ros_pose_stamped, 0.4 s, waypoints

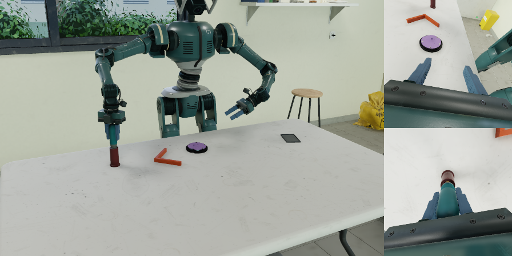R 429 -560 899, 0 0 -100, 63 77 0, 33. L 362 80 902, -14 -86 -49, -99 16 0, 70. Base. Camera 1942 -875 1491, -85 40 -34, 42 91 1
right_pose: {position: {x: 0.4291, y: -0.5603, z: 0.8995}, orientation: {x: 0.337, y: 0.941, z: 0.001, w: 0.000}}
right_gripper: {position: 0.0331}
left_pose: {position: {x: 0.3619, y: 0.0799, z: 0.9019}, orientation: {x: 0.559, y: -0.656, z: 0.328, w: 0.386}}
left_gripper: {position: 0.0695}
base: {forward: 0.0000, left: 0.0000, turn_left: 0.000}

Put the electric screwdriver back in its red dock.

right_pose: {position: {x: 0.4286, y: -0.5600, z: 0.8962}, orientation: {x: 0.337, y: 0.941, z: 0.001, w: 0.001}}
right_gripper: {position: 0.0153}
left_pose: {position: {x: 0.3617, y: 0.0801, z: 0.9019}, orientation: {x: 0.559, y: -0.656, z: 0.329, w: 0.386}}
base: {forward: 0.0000, left: -0.0002, turn_left: 0.000}
